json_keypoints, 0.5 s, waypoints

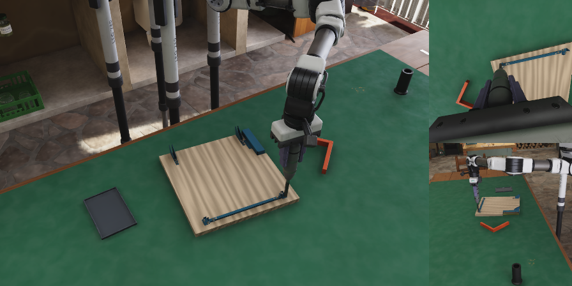R 646 -437 157, 0 0 -100, -64 -77 0, 35. Base. Camera 825 -1199 896, -34 66 -67, 89 46 0
{"arm": {"points": [645.2, -437.5, 277.4, 663.0, -416.0, 157.6, 628.0, -458.2, 157.3]}, "base": [0.0, 0.0, 0.000]}

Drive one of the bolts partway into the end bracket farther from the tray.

{"arm": {"points": [646.0, -437.2, 268.6, 652.7, -428.9, 148.6, 639.9, -444.3, 148.5]}, "base": [-0.1, -0.1, 0.000]}
